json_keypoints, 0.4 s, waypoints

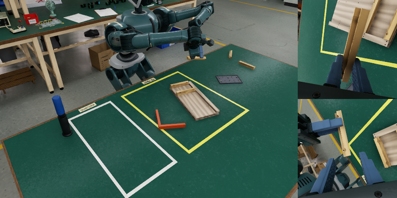R 482 -64 1009, -34 59 -74, 59 -48 -65, 44. L 477 42 944, 56 -45 -69, -68 22 -70, 18. Base. Camera 1057 -1053 1535, -54 59 -60, 75 67 -1
{"right": {"points": [523.4, -134.1, 1096.9, 463.7, -48.7, 1029.4, 501.2, -78.9, 987.9]}, "left": {"points": [410.1, 96.6, 1027.6, 464.6, 46.4, 931.3, 490.2, 38.0, 957.5]}, "base": [0.0, 0.0, 0.000]}

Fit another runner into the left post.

{"right": {"points": [523.2, -134.1, 1096.9, 463.6, -48.7, 1029.5, 501.1, -78.8, 988.0]}, "left": {"points": [407.9, 81.4, 1028.5, 472.7, 26.2, 943.3, 485.9, 22.8, 957.9]}}
